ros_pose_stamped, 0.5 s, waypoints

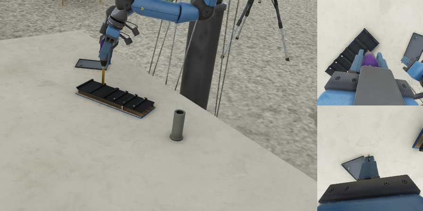R 374 -101 58, 9 -10 -99, 78 62 1, 2. L 483 45 167, 30 -18 -94, -54 -84 -1, 37. Base. Camera 1222 1280 735, -57 -67 -48, -79 61 9
right_pose: {position: {x: 0.3737, y: -0.1007, z: 0.0580}, orientation: {x: 0.433, y: 0.899, z: -0.025, w: 0.062}}
right_gripper: {position: 0.0016}
left_pose: {position: {x: 0.4828, y: 0.0446, z: 0.1668}, orientation: {x: 0.945, y: -0.276, z: 0.172, w: 0.044}}
left_gripper: {position: 0.0374}
base: {forward: 0.0000, left: 0.0000, turn_left: 0.000}

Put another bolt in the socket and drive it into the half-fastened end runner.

right_pose: {position: {x: 0.3834, y: -0.0535, z: 0.0639}, orientation: {x: 0.632, y: 0.748, z: 0.133, w: -0.153}}
right_gripper: {position: 0.0000}
left_pose: {position: {x: 0.4818, y: 0.0443, z: 0.1622}, orientation: {x: 0.944, y: -0.279, z: 0.170, w: 0.045}}
left_gripper: {position: 0.0276}
base: {forward: 0.0000, left: -0.0002, turn_left: 0.000}
